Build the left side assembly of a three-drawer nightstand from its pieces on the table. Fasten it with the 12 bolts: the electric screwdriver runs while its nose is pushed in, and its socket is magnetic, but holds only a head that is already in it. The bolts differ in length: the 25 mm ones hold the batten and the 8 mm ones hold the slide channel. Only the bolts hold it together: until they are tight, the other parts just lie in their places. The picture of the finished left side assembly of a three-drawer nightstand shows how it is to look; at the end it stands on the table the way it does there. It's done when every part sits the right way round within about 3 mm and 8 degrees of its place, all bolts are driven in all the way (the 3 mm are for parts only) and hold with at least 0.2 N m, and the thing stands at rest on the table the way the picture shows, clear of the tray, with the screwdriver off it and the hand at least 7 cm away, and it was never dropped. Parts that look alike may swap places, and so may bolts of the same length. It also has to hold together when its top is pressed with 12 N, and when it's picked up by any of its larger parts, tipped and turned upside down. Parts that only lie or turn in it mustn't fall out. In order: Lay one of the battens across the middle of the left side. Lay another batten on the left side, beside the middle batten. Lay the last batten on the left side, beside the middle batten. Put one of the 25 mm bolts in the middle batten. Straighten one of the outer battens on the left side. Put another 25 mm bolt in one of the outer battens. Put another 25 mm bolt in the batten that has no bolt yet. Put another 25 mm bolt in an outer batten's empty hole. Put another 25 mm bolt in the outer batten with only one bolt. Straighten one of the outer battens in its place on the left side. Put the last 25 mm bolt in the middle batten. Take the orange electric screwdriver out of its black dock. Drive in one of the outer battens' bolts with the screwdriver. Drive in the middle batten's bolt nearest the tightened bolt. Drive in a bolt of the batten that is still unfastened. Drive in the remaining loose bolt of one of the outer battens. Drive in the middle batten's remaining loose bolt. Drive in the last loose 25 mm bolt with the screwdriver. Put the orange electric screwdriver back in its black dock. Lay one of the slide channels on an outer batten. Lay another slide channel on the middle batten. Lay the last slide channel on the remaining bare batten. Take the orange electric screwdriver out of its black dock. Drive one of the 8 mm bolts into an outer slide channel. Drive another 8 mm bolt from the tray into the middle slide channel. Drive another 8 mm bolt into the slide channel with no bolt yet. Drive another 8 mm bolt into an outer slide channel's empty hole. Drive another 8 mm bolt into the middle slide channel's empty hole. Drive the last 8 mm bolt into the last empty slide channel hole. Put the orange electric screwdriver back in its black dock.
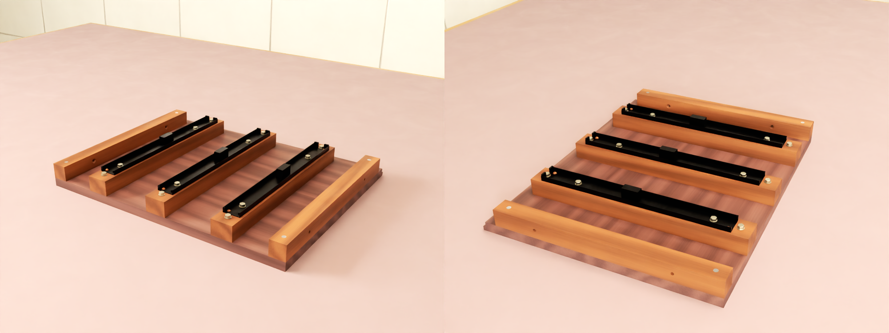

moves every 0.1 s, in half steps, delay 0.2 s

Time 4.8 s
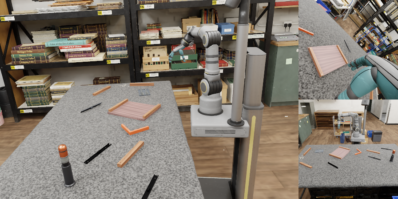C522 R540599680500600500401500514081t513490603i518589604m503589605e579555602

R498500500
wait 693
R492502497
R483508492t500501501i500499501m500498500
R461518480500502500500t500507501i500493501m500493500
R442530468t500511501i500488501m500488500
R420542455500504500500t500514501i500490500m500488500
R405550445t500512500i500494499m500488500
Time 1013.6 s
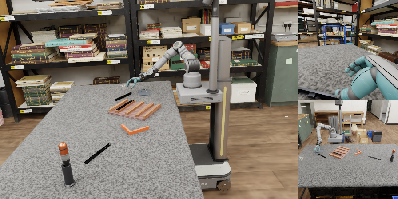C522 R447667765441569458432485572042t512512604i518567605m503566605e554594774

R500492500
hold
hold
hold
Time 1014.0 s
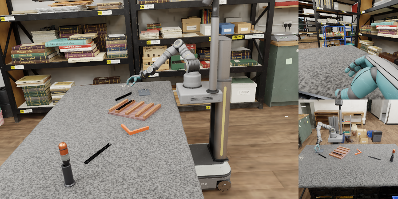C522 R447664765441569458432486572042t512512604i518567605m503566605e555590773

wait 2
Rt500498500i499502500m500498500
Rt500492501i498509501m500487493
Rt500484500i496516500m501474478
Rt501481499i496517498m502474464
Rt501485498i497513497m502485470
Rt500492498i498507498m501496481
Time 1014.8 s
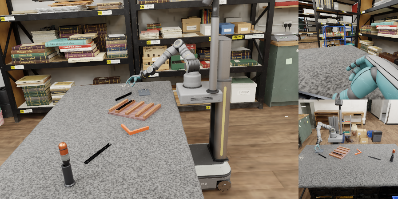C522 R447664765441569458432486572049t512501605i515579606m504545590e555590773

Rm500499492
Rm500500496
Rt500499500
hold
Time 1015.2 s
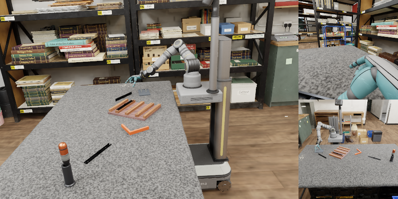C522 R447664765441569458432486572060t513490603i513589604m505536564e555590773

hold
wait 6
R498500498502498498500
R496500498504494498500t500502501i500495502
R494502497507488493500t500507502i500488497
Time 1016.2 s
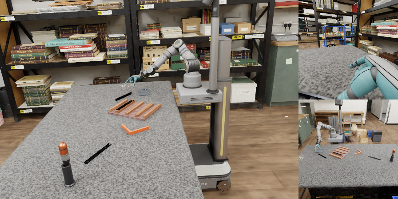C522 R447664765441569458432486572061t513489603i513589604m505537563e555590773

R491502493509480491500t500510499i500484490
R491502489513470488500t500512494i500487487
R488502485516464486500t500511488i500491490
R488502483520458486500t500510488i501490496
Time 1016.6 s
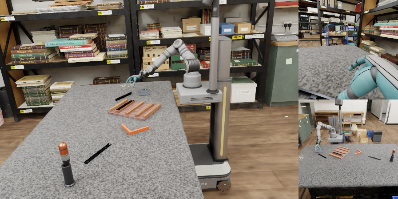C522 R446664764445572457428485568048t513496605i513575601m505537563e554590772

R486502484522458483500t500511492i501491499
R488502485522456485500t501511496i501495500
R488502485525456487500t500502500i500497499
R488504483525456489500t500506498i501491497m500500498
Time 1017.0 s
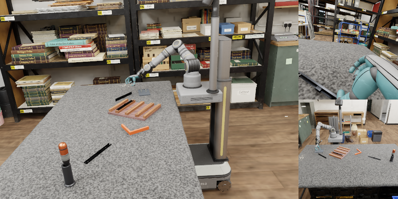C522 R445665762460580455415486550027t513510592i514562592m505537563e552591772

R488504483525458489500t500510497i502487495m500500497
R488504481525458491500t501511496
R488502481525458491500t501499500i499507502m500500502
R488504481525458493500i498511504m500500502
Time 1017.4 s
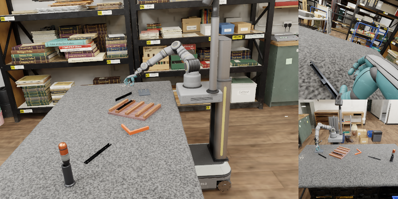C522 R443665759476588459404487526013t513519590i515553589m505537561e549594772

R488504479528458495500t500495502m500500502
R488504479528458497500
R490504479528456497500
R490502479528456499500
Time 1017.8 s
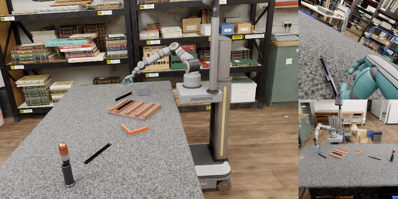C522 R442666757489594467401489502016t514519590i514559591m505537562e545596772

R490504479528458501500
R490504479529458503500
R490504481529458503500
R490504479527458505500
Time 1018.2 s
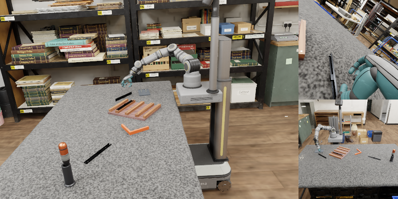C522 R440667754496598480403491477017t514519590i514560591m505536562e541598770

R491506479527458507500
R491506477527458509500
R491506479527458511500
R491504477525458511500
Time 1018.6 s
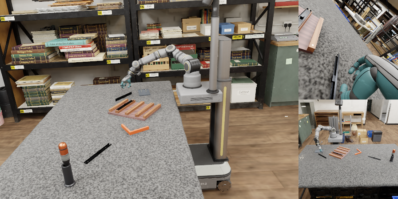C522 R439668751496600494411494454017t514519590i514560591m505536562e537600769

R491506479526458513500
R491504479522462514500
R494504481520466514500
R496504484515472510500
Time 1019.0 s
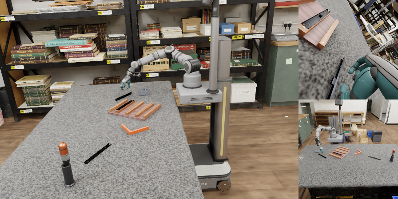C522 R437669748490599507424497435017t514519590i514560591m505536562e535601768

R497504490511480507500
R497502494507488505500
hold
hold
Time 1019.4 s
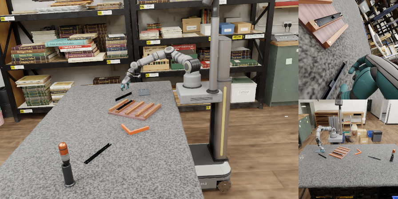C522 R436669745482597514436499423017t514519590i514560591m505536562e534603767

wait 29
R500500500
R500506500
R502516500
R502532500500500498500
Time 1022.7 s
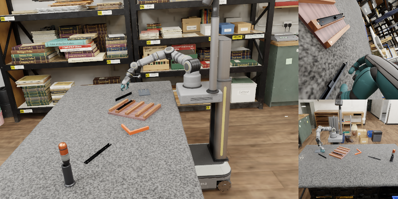C522 R436669745480597515438500421017t514519590i514560591m505536562e534603767

R502546502
R502558502
R502562502
R500554502
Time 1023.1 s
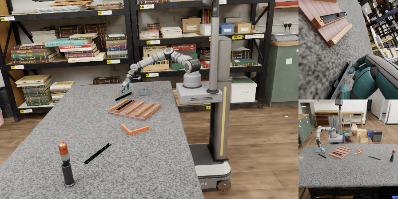C522 R436674745481597515438500421017t514519590i514560591m505536562e533605767

R500542502
R496526502
R493512505
R489504507
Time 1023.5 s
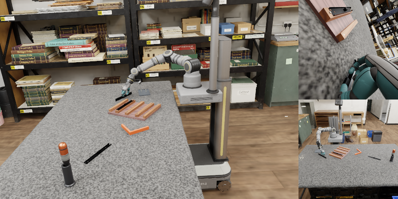C522 R436683745481597515438500421017t514519590i514560591m505536562e532610768

R487500510
R487498510
R487498510
R487496510
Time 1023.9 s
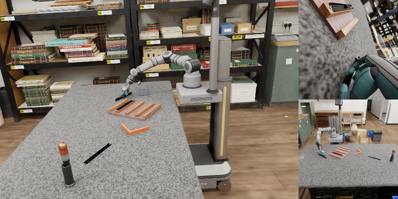C522 R434684746481597515438500421017t514519590i514560591m505536562e531611767

R487496510
R487494510
R487492510
R487486508498500500500
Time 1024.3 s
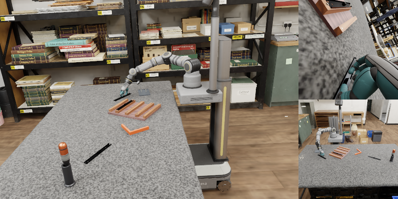C522 R432683748481597515438500421017t514519590i514560591m505536562e530613766

R491480505498498500500
R490470503496498502500
R492464501495498505500
R492466501495498505500
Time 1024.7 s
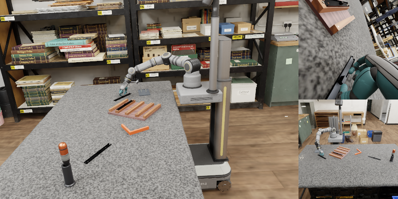C522 R431681749481597514439499421017t514519590i514560591m505536562e528614765

R494474501495498505500
hold
hold
hold
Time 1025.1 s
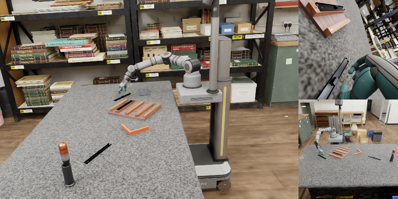C522 R429676749478597511440496420017t514519590i514560591m505536562e529613765

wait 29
R500502500
R500508500
R502516500
R504526500
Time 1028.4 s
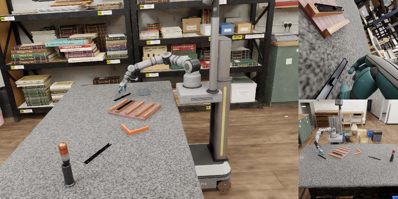C522 R429676749478597511440495420017t514519590i514560591m505536562e529613766

R504534500e502524504
R504540500
R502538500
R502530500
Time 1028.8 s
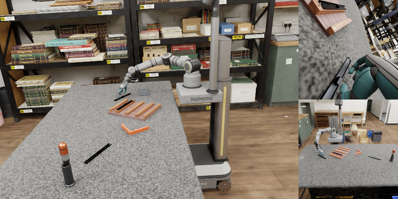C522 R430680749478597511440495420017t514519590i514560591m505536562e529615766

R500518500
hold
hold
hold
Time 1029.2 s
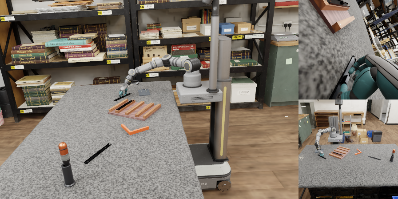C522 R430685749478597510440495420017t514519590i514560591m505536562e529618766

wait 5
R500500502
R500502502
R500504502
R500504500500502502500
R500504500
R500504500
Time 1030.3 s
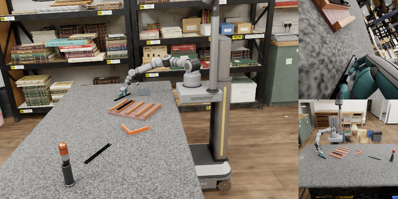C522 R430685749478597511440495420017t514519590i514560591m505536562e529619766

R500506502500500500500
R500506500
R500506500
R500506500
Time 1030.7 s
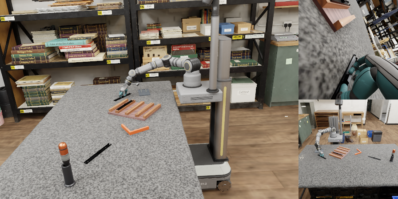C522 R430686749477597511439494421017t514519590i514560591m505536562e529619766

R500500500
Rt500499501
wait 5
Rt501503501i501497500
Rt501504500i501495500
Rt501504500
Ri500495500
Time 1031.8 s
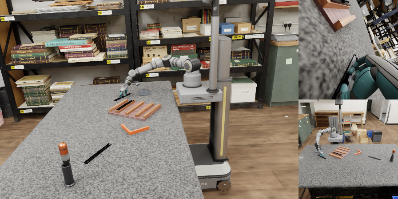C522 R430686749477597511439495421016t514519590i514560591m505536562e529619766

Rt500502500i500495500
Ri499500500
R500500500t500503500i500501500
hold
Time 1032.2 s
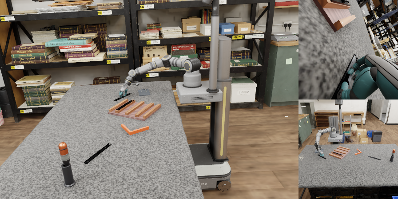C522 R430686749477597511439495421010t514523590i514554592m505536562e529619766

Rt500499500i500498499
Rt501501499i501496498m500500499
Rt501503498i501493497m500500497
Rt501504498
Rt500505499i501495499m500500497
Rm500500497
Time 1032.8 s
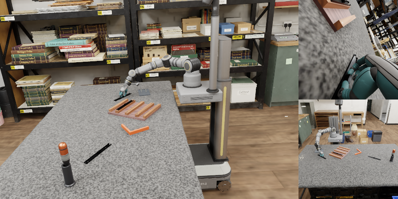C522 R430686749477597511439495421007t515525589i515552590m505537560e529619766

Ri501495498
Ri501494498m500500497
Rt501506498
Rm500500498
Rm500500498
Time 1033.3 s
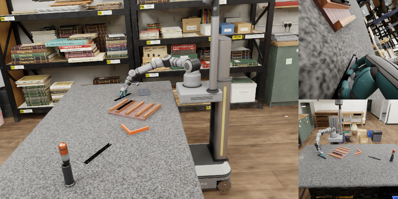C522 R430686749477597511439495421006t515526590i515552591m505537556e529619766

hold
Rm500501498
hold
hold
hold
Rt500506498
hold
hold
hold
hold
hold
Rt500505498
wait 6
R500496500
R500488500
R500472500
R500450500t501505498i501495498
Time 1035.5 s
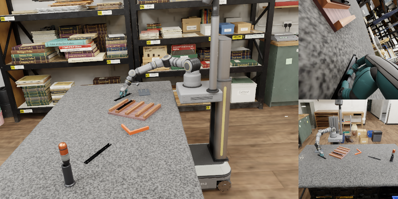C522 R430686749477597511439495421007t515526590i515552592m505538553e529619766

R501428494
R506414485i500495498
R514418464500498500500
R522434443500496500500
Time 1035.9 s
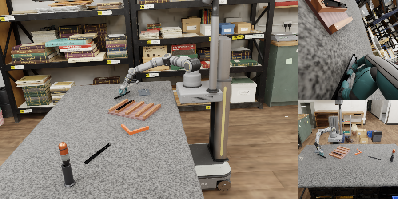C522 R430680749477597511439495421007t515525590i516552592m505538553e530615767

R530460416500494498500
R538480395i501496498
R545494382498494498500
R548500376498494498500e502452484
